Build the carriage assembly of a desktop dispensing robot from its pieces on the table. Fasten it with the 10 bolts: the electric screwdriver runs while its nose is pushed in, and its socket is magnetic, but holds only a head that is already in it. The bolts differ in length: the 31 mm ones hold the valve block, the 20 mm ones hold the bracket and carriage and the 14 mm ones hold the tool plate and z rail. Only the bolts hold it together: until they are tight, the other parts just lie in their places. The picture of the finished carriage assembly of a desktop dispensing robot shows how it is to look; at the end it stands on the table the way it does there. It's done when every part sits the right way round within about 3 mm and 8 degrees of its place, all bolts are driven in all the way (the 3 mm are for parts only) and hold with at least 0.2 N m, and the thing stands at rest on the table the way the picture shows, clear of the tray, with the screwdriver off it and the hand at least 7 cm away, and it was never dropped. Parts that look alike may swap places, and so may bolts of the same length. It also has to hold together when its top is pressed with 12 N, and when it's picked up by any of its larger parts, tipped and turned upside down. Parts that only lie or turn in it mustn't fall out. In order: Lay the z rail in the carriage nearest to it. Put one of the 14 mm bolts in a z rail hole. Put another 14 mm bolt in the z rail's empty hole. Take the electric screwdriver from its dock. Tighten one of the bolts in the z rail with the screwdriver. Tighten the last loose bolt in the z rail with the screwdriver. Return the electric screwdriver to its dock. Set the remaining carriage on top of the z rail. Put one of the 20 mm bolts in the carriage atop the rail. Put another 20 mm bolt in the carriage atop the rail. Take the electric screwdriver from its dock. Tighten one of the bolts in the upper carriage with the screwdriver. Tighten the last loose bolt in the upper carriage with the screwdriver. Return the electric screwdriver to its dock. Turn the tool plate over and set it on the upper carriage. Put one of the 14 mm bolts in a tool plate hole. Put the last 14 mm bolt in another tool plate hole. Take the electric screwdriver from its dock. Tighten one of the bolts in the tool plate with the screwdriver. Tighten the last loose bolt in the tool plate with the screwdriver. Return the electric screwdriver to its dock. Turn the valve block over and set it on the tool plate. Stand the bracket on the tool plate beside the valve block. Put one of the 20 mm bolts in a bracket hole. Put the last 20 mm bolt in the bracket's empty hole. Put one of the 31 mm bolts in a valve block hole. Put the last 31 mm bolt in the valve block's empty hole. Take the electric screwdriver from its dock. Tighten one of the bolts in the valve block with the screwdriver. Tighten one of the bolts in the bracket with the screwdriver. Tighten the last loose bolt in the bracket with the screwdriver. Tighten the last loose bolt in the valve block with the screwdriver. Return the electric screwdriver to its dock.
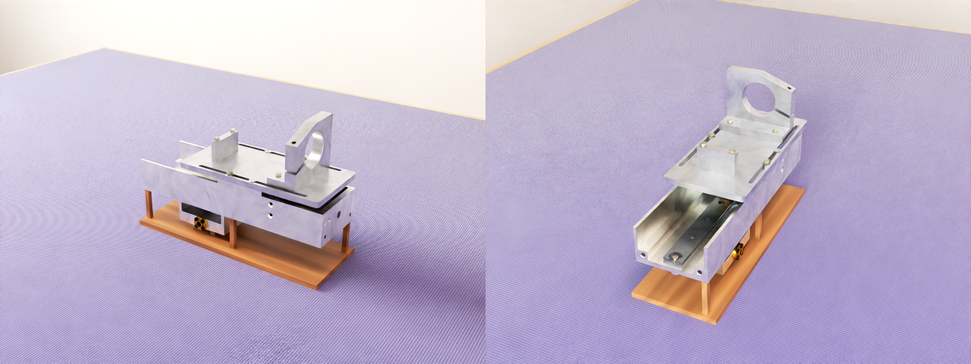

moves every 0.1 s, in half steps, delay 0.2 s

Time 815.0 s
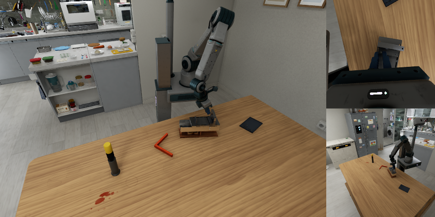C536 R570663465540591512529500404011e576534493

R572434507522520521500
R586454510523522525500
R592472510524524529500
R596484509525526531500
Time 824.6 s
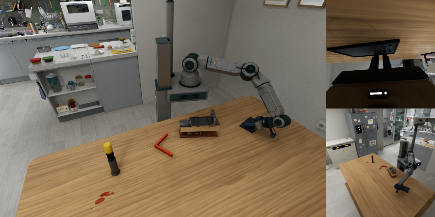C536 R645698475456565562418500443011e637612503

hold
R500492500
R500480500
R500460500501500496500
R498442501504500491500
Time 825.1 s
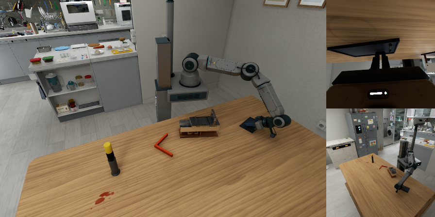C536 R645697475457565562418500443006e637612503

R498422499507500479500
R499406498510502466500e485394500
R499398498508502454500
R496400499507500448500
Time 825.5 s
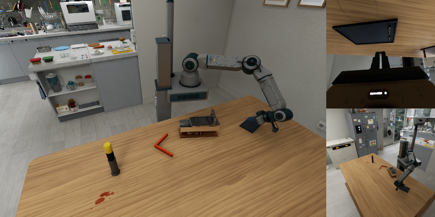C536 R645685475464567564418510443006e637601505

R489406499504500445500
R480412495499498444500
R466418490495498443500
R453424486489496445500
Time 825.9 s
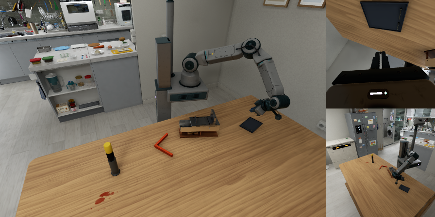C536 R643665474491574567428541444006e631576505

R441434483483496446500
R430446478480496449500
R424460473474494451500
R421472467471492454500
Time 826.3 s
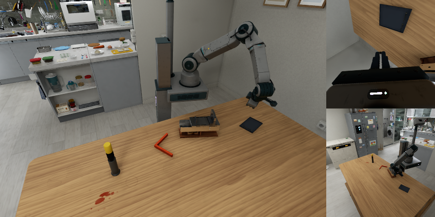C536 R635652472515577561447559439006e618554506

R416482467466492457500
R413492470463490462500
R408496473458490468500
R404498476457490472500
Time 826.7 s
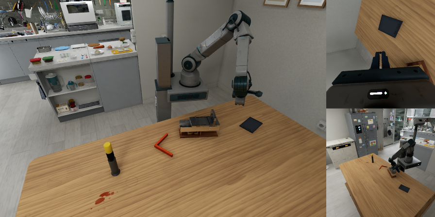C536 R616645465542580544472557423006e603541504

R402500475456488477500
R402504473456486481500
R402512475457486487500
R401522477459488493500
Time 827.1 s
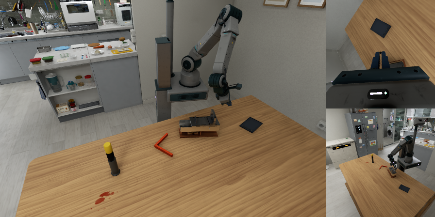C536 R597645460555581523488535407006e589534502

R406540476462488498500
R420562472465486501500
R446576477473488501500
R472580489484492502500
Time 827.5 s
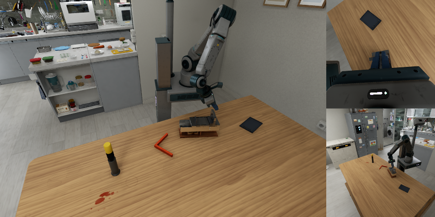C536 R577651455557582505498508400006e579533495

R491566496
R498546499496500501500
R498524499
R498510501
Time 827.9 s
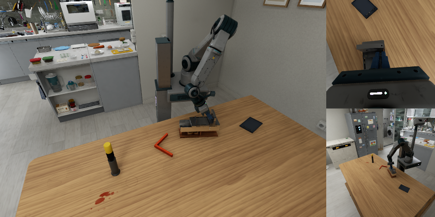C536 R572666452556583500503498400006e578543482

hold
hold
hold
hold
hold
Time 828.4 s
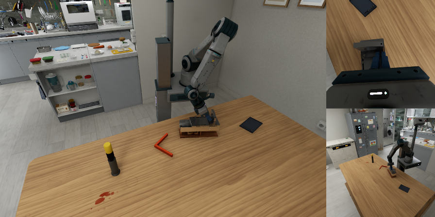C536 R571668452556583499502497400006e579545479

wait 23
R501504502
R501508502
hold
hold
hold
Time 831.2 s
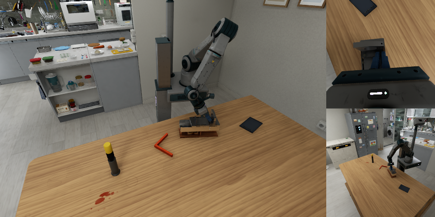C536 R571669452556583499502497400006e579546479

R502500501
hold
R501500502
R496500501
hold
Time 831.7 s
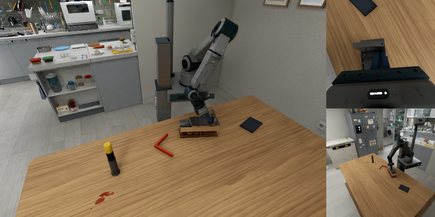C536 R572669452556583499502497400006e579546479

R498502499
R499502496
R501500496
R504500499
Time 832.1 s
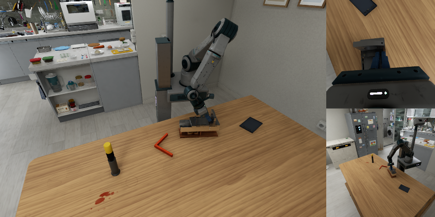C536 R571670452556583499502497400006e578546478

hold
R503502503
hold
R499502502
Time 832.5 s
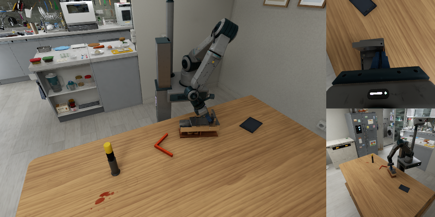C536 R571670452556583499502497400006e579546478

hold
hold
R499500498
hold
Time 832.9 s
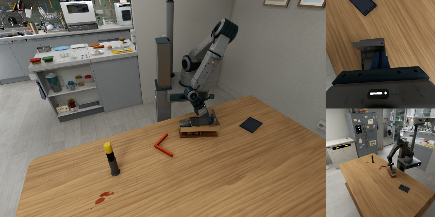C536 R571670452556583499502497400006e579546478

hold
hold
Re471486506
hold
R498498501
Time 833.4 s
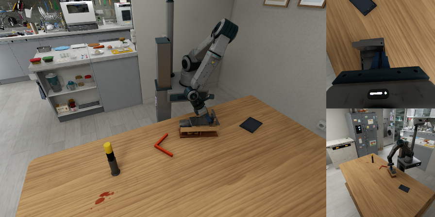C536 R571670452556583499502497400006e579547478

hold
hold
hold
hold
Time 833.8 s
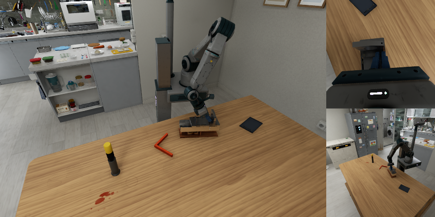C536 R571670452557582499502497400006e575545479

hold
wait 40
R500498500501498502500
R500496500503496503500
R500498500
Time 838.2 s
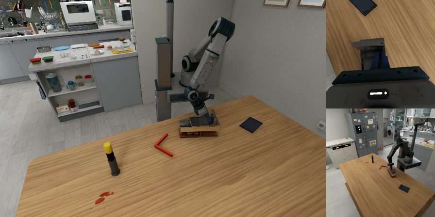C536 R571670452556583499502497400006e575545479

R500504500
hold
R502500501
hold
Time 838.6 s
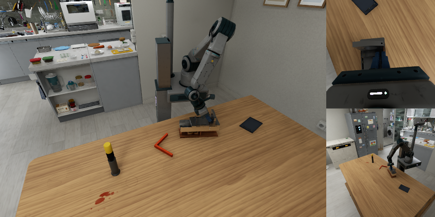C536 R571670452555583501504498400006e576545479

R499500502
R496502501
R496502501500498500500
R498500499
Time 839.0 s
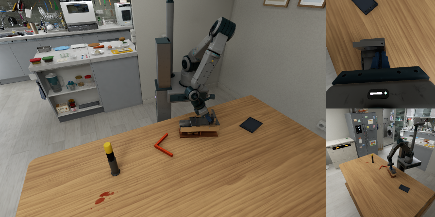C536 R571670452555583501504498400006e576545479

R499500496
R501502498
R504502499
R504500501
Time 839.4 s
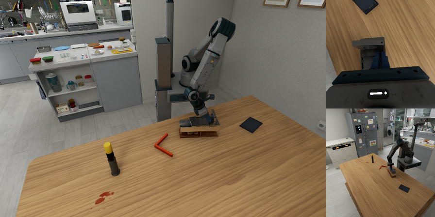C536 R571670452555583501505498400006e575545479

hold
R501500504
R499502504
R499502502
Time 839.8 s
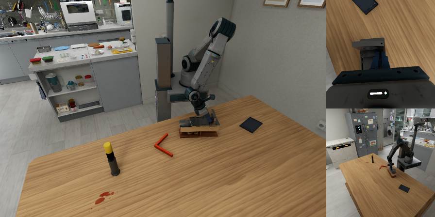C536 R571670452555583501505498400006e576545479

R498502499
hold
hold
hold
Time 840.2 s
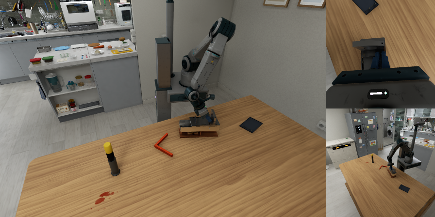C536 R571670452556583501505498400006e576545478

hold
Re488494501
hold
hold
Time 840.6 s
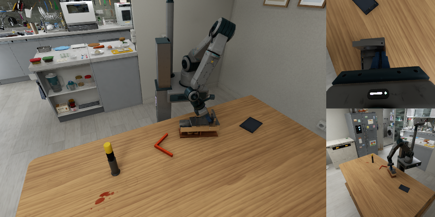C536 R571670452556583501505498400006e576545478

hold
hold
R502500499
hold
R500502500
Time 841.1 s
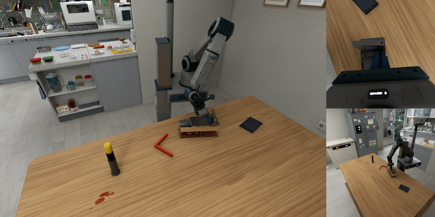C536 R571670452555583501505498400006e574545479

hold
hold
hold
R499500498
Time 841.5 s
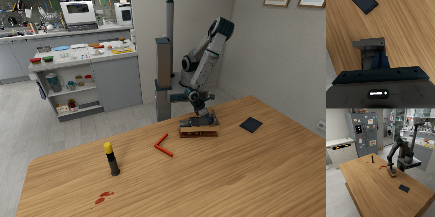C536 R571670452556583501505498400006e574545479

hold
R500502500
hold
hold
hold
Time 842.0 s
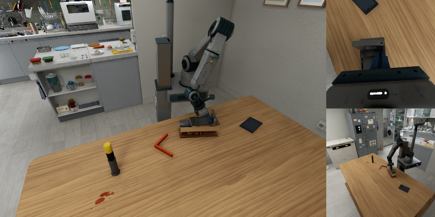C536 R571670452555583501505498400006e574545479

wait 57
R502504499
hold
R498502499
R498502501
hold
R501504504
hold
R503502503
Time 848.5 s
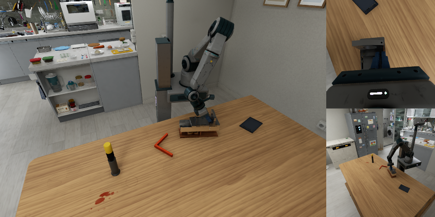C536 R571670452556583501505498400006e574545479

R505502503
R505504503
R504504501
R503502497
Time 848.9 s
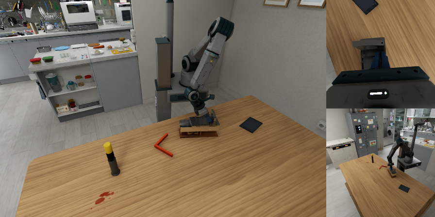C536 R571670452555583501505498400006e574544479

R503504495
R499504496
R499502498
R502500499
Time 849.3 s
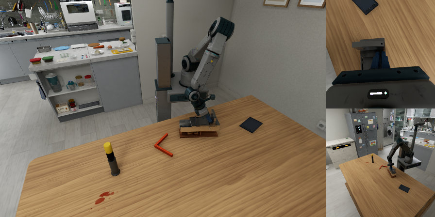C536 R572671452555583501505498400006e574545479

hold
R502502499
R500504500500500500500
R500504500
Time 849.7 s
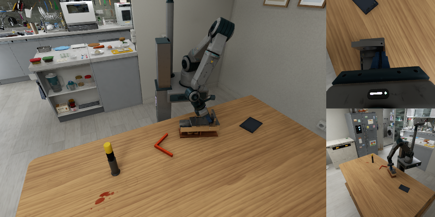C536 R572671452555584501505499400006e574545478

R500504500501500502500
R500504500
hold
R500504500
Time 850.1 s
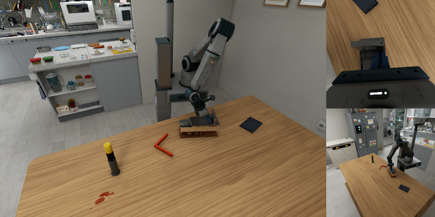C536 R572672452555584502505499400006e575545478

hold
R500504500501500502500
hold
R500504500
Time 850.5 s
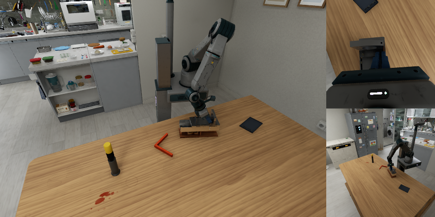C536 R572672452554584502505499400006e575546478

hold
R498504501
hold
R501504502501498502500
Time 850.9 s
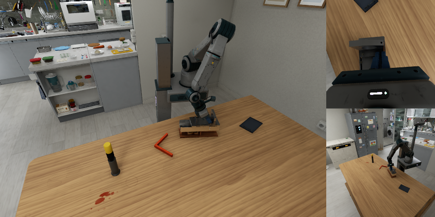C536 R572673452554584502505499400006e575546477

hold
R500504500
R500504500
hold
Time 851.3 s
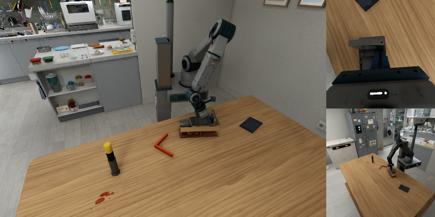C536 R572674452553585503506499400006e576547477

R498506501
R500504500
hold
hold
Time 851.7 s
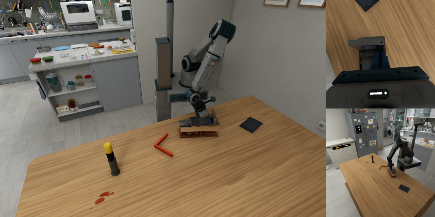C536 R572674452553584502506499400006e575547477

R500502500502500499500
hold
R500500500500500500500
hold
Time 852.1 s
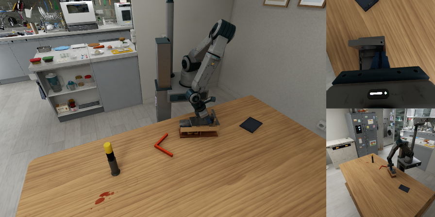C536 R572674452553585503506499400006e575547477

hold
hold
hold
hold
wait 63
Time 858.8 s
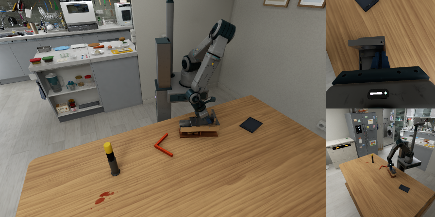C536 R572674452554584503506500400006e575547477

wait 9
R500498500
R500498500498500501514
R501498502498500501505
R501500502500500500500
R500500500
R500494500
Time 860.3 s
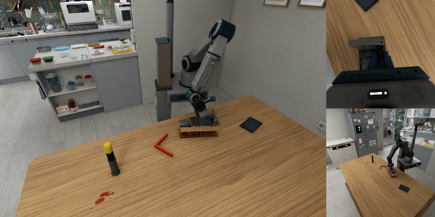C536 R572674452553585502506499400015e575547477

R498480501
R500462500
R501440498
R508420498505502503500
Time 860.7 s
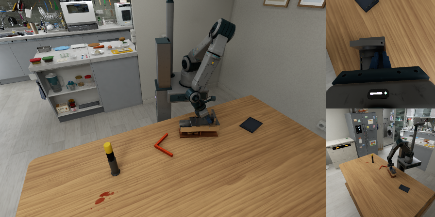C536 R572672452554584503506499400011e575545478

R515404502513506509500
R533404508521508517500
R555418512527512522500
R575440515530514527500
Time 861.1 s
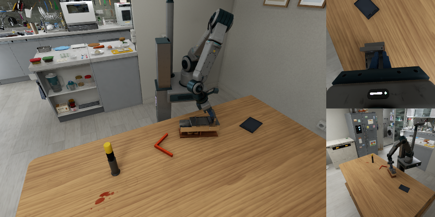C536 R572659452552585504505502400011e575535491

R588462518531516531500
R594478520532518533500
R597486522532520535500
R597492522531520537500
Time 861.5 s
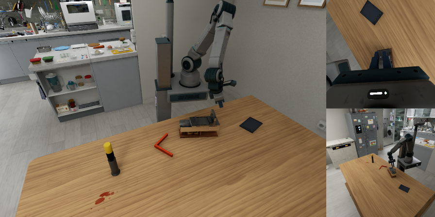C536 R587643455537591518492522403011e583529506

R596496520529520540500
R593500521528520542500
R588506520526520543500
R586516520522520544500
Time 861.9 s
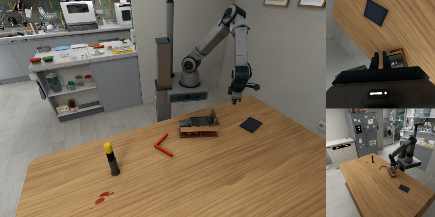C536 R607641459516592535471538412011e600536511

R586528520521520546500
R582542521519518547500
R574556520517516547500
R561568519514516546500
